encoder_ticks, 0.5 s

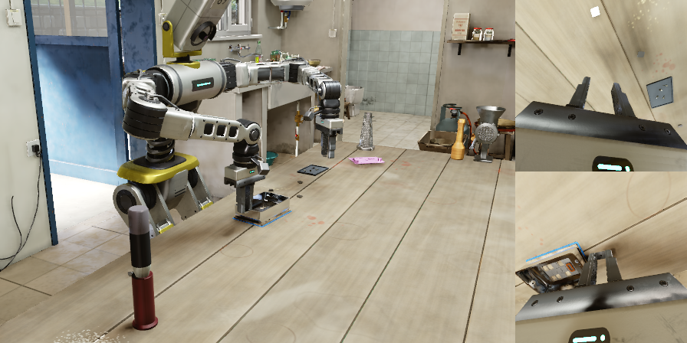R joints 86 52 -103 120 -99 77 86, 355 -181 72, -3 2 -100, -27 -96 -1, 17. L joints 94 57 -100 107 -90 83 -86, 431 259 132, 1 0 -100, -71 70 -1, 40. Torso joints 374. Base. Camera 967 -1302 553, -44 85 -29, 89 46 1
3021,2635,875,3418,926,2920,3021,17,3114,2702,912,3261,1024,2991,1075,40,374,0,0,2048

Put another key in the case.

3011,2504,870,3408,907,2919,2717,7,3105,2701,908,3259,1016,2981,1075,40,381,0,0,2048
